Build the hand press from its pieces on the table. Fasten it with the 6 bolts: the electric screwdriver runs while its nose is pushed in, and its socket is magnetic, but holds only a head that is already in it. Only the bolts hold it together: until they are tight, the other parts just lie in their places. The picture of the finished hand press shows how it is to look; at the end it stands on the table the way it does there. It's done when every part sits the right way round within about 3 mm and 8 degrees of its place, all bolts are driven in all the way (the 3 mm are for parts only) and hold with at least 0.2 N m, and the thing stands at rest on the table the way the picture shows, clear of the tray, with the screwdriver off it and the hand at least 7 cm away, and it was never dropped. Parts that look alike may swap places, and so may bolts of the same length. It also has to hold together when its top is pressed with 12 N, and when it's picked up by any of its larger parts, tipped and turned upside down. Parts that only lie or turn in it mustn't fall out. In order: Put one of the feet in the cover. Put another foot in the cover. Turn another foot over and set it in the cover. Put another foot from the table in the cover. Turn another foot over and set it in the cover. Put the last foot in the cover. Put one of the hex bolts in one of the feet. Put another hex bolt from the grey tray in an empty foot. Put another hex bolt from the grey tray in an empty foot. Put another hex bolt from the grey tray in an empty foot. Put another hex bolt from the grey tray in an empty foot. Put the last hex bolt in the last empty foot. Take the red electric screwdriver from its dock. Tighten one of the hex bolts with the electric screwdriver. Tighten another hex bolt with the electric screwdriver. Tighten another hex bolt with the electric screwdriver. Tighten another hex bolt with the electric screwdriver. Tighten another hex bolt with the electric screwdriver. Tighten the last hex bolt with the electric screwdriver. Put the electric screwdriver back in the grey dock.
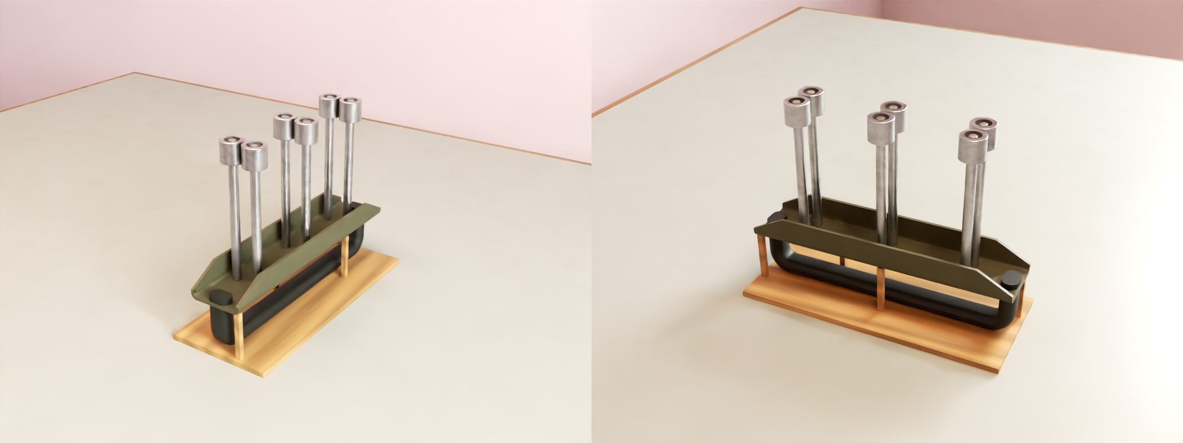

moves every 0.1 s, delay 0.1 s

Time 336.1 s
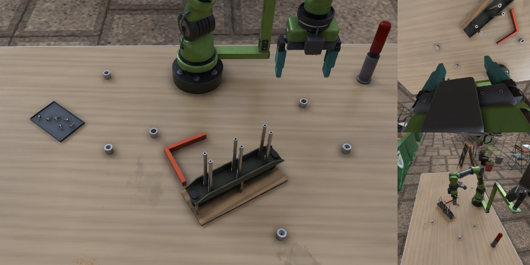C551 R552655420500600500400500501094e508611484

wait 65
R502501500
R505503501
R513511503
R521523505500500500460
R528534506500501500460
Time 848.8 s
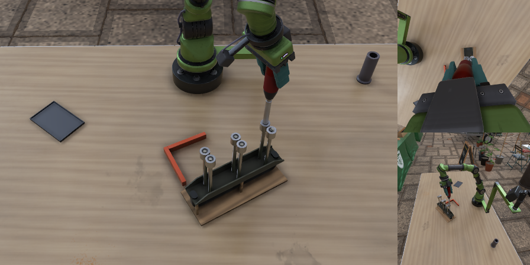C551 R536651413528594519557500418038e499613475

R500504500
hold
hold
R501504500
R500504500
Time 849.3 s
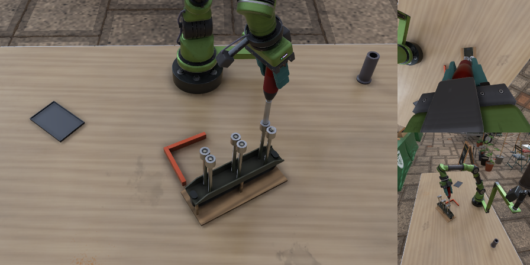C551 R536651413528594519557500418038e499613475

R500504500
hold
hold
R501504500
hold
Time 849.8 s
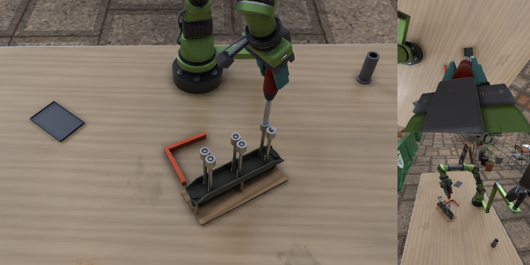C551 R536652413528594519557500418038e499613475

R500504500
R500504499
R500504499
hold
R500504500
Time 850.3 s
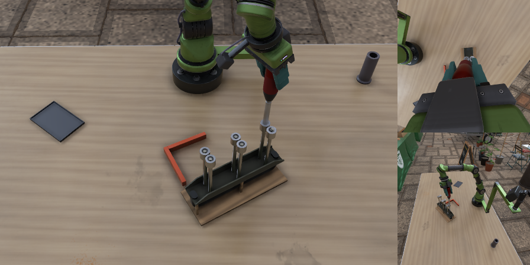C551 R536652413528594520557500418038e499613475

hold
R500504500
hold
R500504500
hold
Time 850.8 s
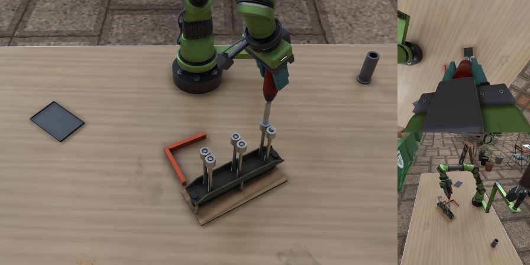C551 R536652413528594519557500418038e499613475

R501505500
hold
R500505500
hold
R500505501
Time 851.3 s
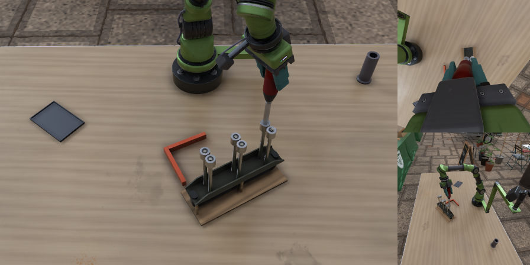C551 R536652413528594519557500418038e499613475

hold
R500505500
hold
R500505499
hold
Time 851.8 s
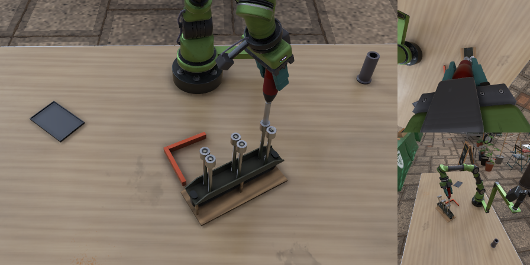C551 R536653413528594519557500418038e499613475

hold
hold
hold
hold
hold
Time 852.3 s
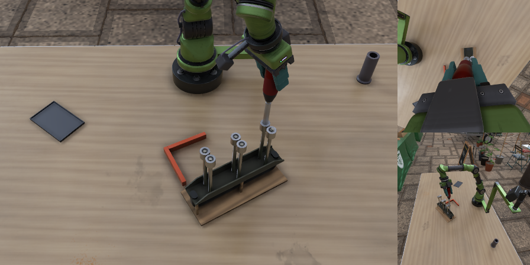C551 R536653413528594519557500418038e499613475

hold
hold
hold
hold
hold
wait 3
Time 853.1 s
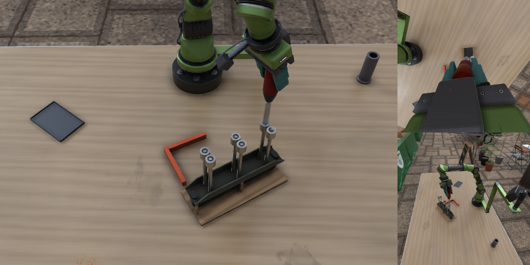C551 R536653413528594519557500418038e499613475

hold
hold
hold
hold
hold
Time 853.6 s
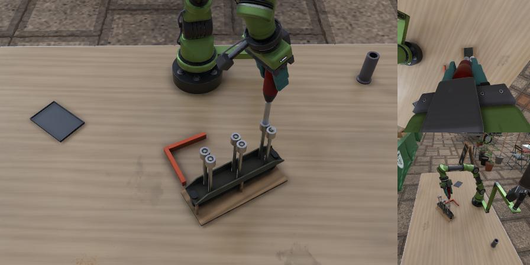C551 R536653413528594519557500418038e499613475

hold
hold
hold
hold
hold
hold
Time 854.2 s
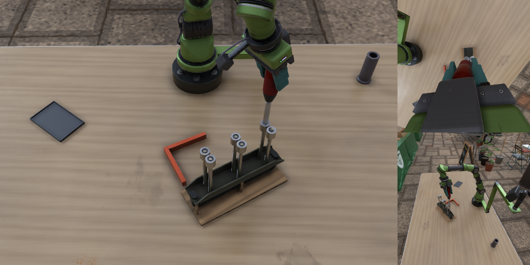C551 R536653413528594519557500418038e499613475

hold
hold
hold
hold
hold
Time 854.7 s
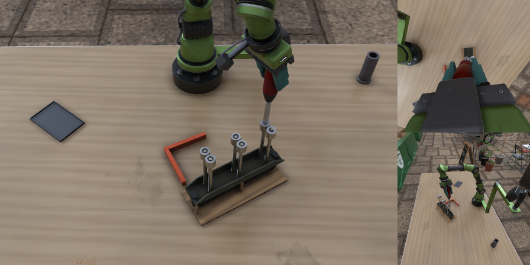C551 R536653413528594519557500418038e499613475

hold
hold
hold
hold
hold
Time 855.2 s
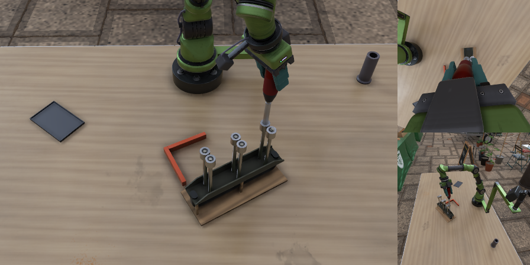C551 R536653413528594519557500418038e499613475

hold
hold
hold
hold
hold
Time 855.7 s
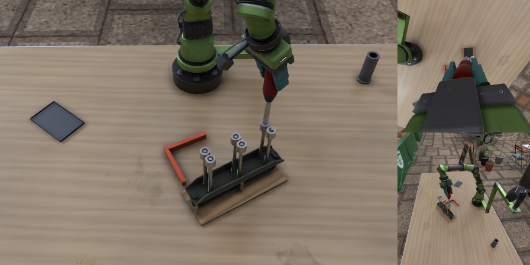C551 R536653413528594519557500418038e499613475

hold
hold
hold
hold
hold
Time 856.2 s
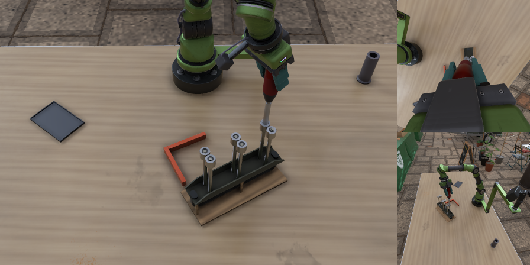C551 R536653413528594519557500418038e499613475

hold
hold
hold
hold
hold
hold
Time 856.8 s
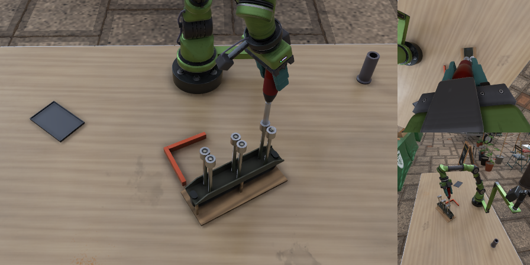C551 R536653413528594519557500418038e499613475

hold
hold
hold
hold
hold
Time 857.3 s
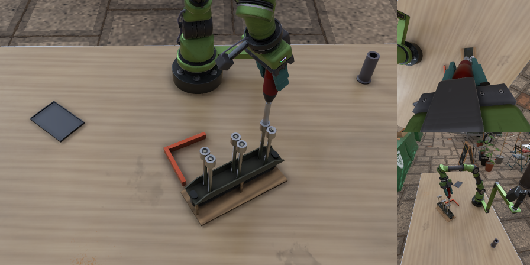C551 R536653413528594519557500418038e499613475

hold
hold
hold
hold
hold
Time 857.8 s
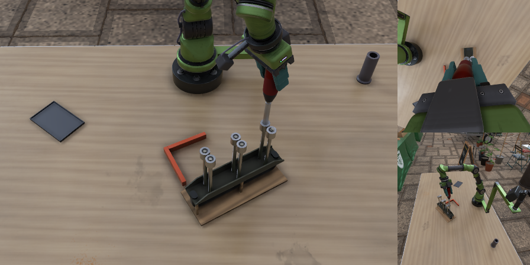C551 R536653413528594519557500418038e499613475

hold
hold
hold
hold
hold
hold
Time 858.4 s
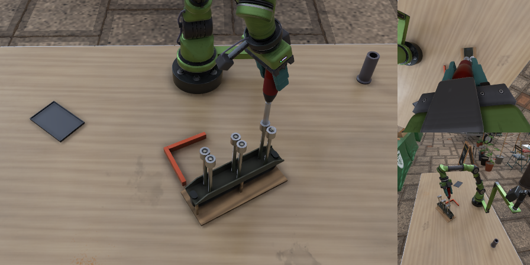C551 R536653413528594519557500418038e499613475

hold
hold
hold
hold
R500503499
R499500499
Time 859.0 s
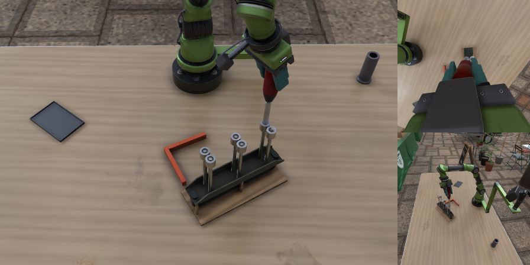C551 R536653413528594520557500418038e499613475

R500497500
R500495500
R500494500
R500492500
R504492497500502500500
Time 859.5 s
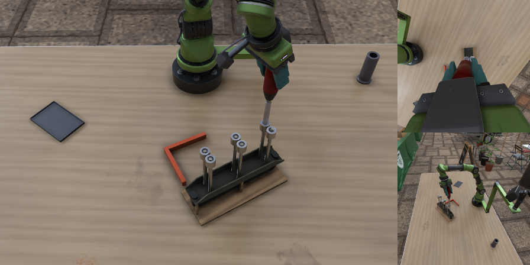C551 R536650413528594520557500418038e499613474

R509494493500504500500
R513495490500506500500
R514495489500507500500
R510497492
R505499496
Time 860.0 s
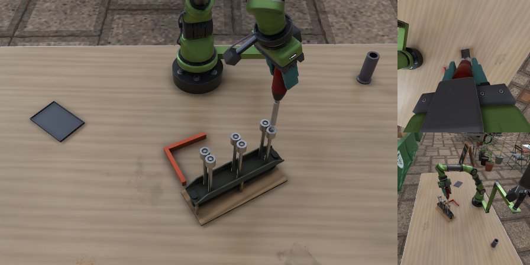C551 R541648408529594517550501413038e502617469

hold
hold
hold
R500499499
hold
hold
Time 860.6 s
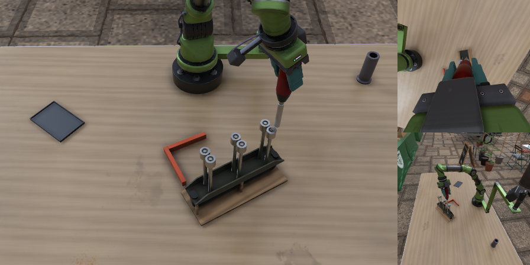C551 R542648408529594517549500413038e502617468

hold
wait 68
R497500500
R495500499
R494500498500501500500
R496500498
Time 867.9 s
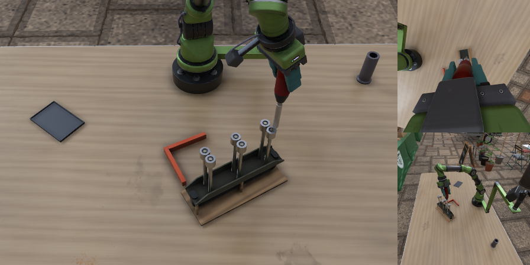C551 R540648407530594517549500413038e501617468

R497500499
R498501500
R499501500
hold
R500500500
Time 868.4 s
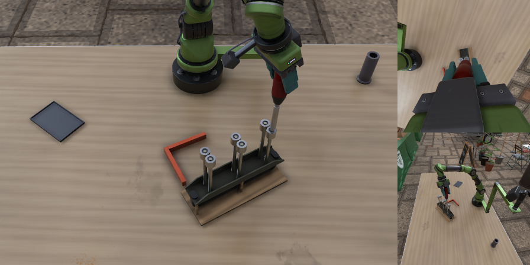C551 R540649407530594517549500413038e501617468

hold
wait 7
R500501499
R499504499
R499505500
hold
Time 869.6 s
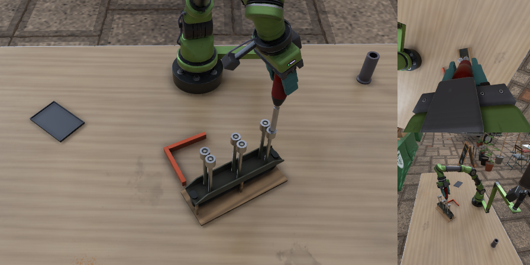C551 R540650407530594517549500413038e501616469

R499502501
hold
R499502500
hold
hold
